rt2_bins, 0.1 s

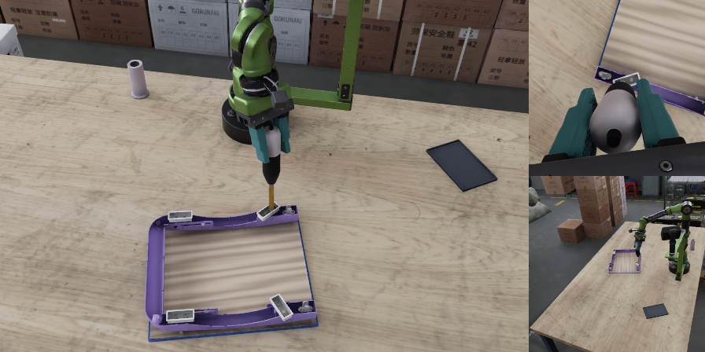R 325 100 219, 23 23 -95, 71 -71 0, 38. Camera 1114 230 961, -69 -13 -71, -18 98 0

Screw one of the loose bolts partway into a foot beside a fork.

0 128 128 128 128 128 128 254
